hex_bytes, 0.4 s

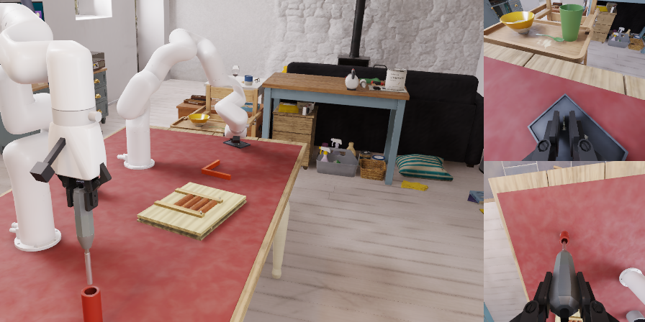R -295 386 808, 0 100 0, -94 0 35, 33. L -9 683 2137, -7 62 78, 100 0 9, 13. Camera 713, 1 35 94, 100 -4 0

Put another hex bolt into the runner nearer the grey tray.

800800800800800800C677F9802809800800800FC6
